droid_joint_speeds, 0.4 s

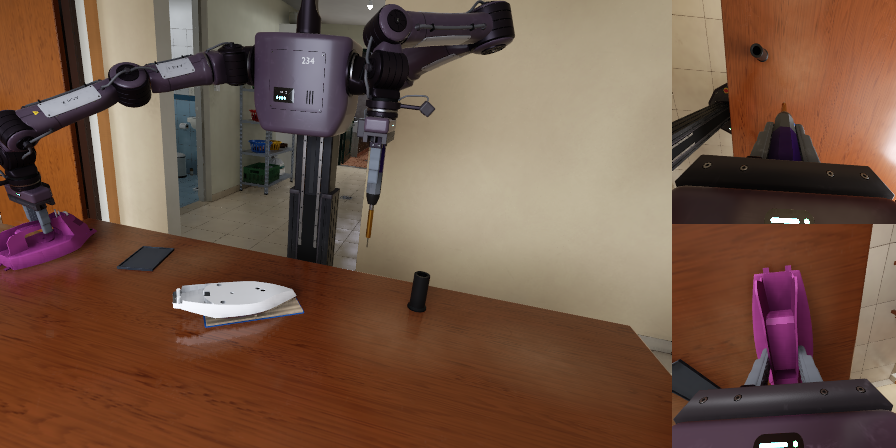R joints 73 41 -125 21 -68 31 -94, 461 -595 89, -20 -6 -98, -13 -99 8, 36. L joints 138 61 -134 121 -79 18 52, 409 291 339, 0 0 -100, 100 -1 0, 29. Torso joints 815. Base. Camera 1190 405 493, -92 -22 -32, -26 96 8

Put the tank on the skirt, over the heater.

[0.21, 0.27, 0.24, 0.46, -0.15, -0.38, 0.05, 1.00, 0.00, 0.00, 0.00, 0.00, 0.00, 0.00, 0.00, 1.00, 0.000, 0.000, 0.000, 0.000]
